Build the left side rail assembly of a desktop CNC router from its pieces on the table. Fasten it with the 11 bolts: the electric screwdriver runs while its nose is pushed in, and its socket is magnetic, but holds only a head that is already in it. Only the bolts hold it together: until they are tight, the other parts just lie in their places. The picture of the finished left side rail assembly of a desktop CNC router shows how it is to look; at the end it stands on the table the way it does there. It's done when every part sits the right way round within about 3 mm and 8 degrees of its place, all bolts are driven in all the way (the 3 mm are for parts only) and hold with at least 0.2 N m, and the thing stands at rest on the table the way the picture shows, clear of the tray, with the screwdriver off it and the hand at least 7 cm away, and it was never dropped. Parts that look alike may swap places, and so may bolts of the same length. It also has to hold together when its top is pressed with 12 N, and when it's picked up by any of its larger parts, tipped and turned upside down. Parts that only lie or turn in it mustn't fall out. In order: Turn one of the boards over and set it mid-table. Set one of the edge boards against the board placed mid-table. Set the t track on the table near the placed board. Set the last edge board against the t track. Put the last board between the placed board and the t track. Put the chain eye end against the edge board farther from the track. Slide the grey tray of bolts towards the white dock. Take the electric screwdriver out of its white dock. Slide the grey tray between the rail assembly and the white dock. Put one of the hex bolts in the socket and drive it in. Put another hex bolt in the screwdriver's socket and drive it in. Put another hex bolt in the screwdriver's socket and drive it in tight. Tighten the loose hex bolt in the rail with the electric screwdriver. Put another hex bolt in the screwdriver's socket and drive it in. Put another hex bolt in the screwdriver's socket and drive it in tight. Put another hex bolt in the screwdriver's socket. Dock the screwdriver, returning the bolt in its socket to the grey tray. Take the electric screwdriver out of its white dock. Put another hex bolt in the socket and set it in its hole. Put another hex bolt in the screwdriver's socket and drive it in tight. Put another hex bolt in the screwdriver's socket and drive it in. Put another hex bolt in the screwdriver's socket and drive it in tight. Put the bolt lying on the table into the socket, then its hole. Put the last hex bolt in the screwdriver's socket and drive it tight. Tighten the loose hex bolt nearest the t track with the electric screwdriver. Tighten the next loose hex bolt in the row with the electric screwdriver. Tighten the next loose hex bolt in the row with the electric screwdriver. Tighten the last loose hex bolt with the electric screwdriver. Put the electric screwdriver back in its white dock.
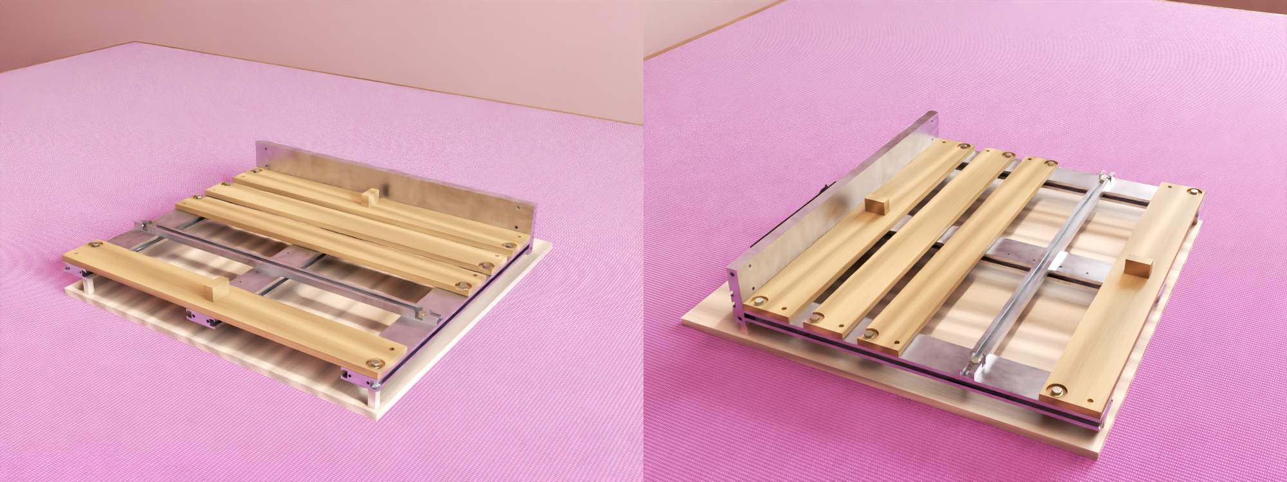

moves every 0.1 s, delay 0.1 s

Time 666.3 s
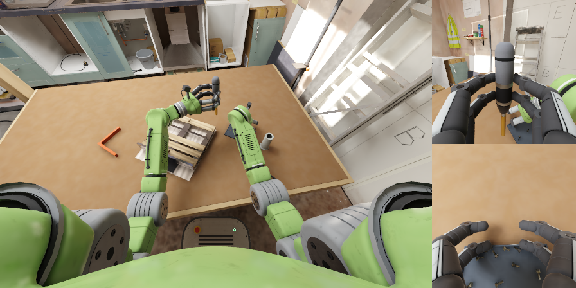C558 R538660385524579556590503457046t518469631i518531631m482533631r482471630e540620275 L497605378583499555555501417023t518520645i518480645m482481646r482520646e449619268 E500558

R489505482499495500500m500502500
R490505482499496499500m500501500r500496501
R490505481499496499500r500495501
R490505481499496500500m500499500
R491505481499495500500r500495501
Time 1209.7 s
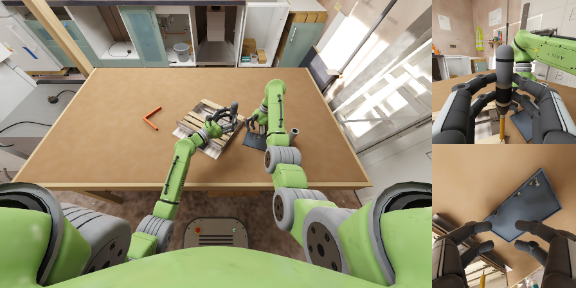C558 R549662369481597484545494411034t518475630i518525631m482525630r482475631e554611303 L516626366578493563563500422022t518519645i518482645m482481646r482519646e451634251 E500558

hold
hold
hold
hold
hold
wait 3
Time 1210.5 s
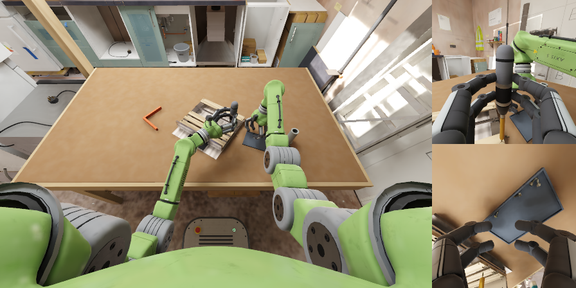C558 R549663369481597484545494411034t518475630i518525631m482525630r482475631e553612304 L516625366578493563563500422022t518519645i518482645m482481646r482519646e451634252 E500558

hold
hold
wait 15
Lr500456470
hold
hold
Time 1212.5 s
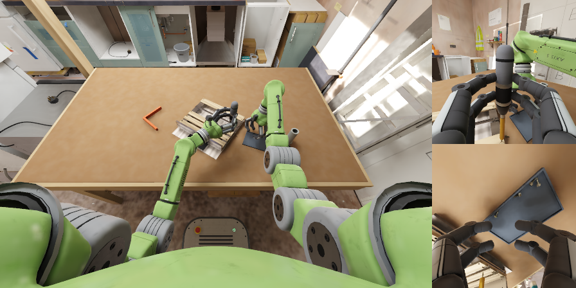C558 R549663369481597484545494411034t518475630i518525631m482525630r482475631e553612304 L516625366578493563563500422022t518519645i518482645m482481646r482519646e451634252 E500558

hold
hold
hold
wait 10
Li500542474
hold
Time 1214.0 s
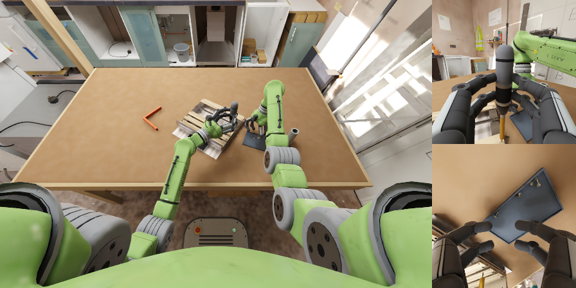C558 R549663369481597484545494411034t518475630i518525631m482525630r482475631e553612304 L516625366578493563563500422022t518519645i518482645m482481646r482519646e451634252 E500558

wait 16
Lm500542476
hold
hold
hold
hold
hold
hold
hold
hold
hold
hold
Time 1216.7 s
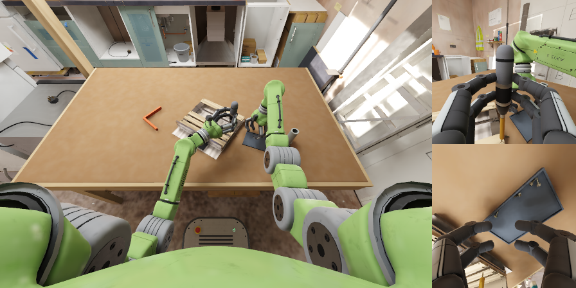C558 R549663369481597484545494411034t518475630i518525631m482525630r482475631e553612304 L516625366578493563563500422022t518519645i518482645m482481646r482519646e451634252 E500558

hold
hold
hold
hold
hold
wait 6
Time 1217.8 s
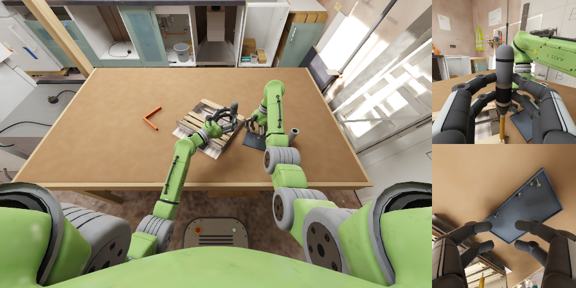C558 R549663369481597484545494411034t518475630i518525631m482525630r482475631e553612304 L516625366578493563563500422022t518519645i518482645m482481646r482519646e451634252 E500558

hold
hold
hold
hold
hold
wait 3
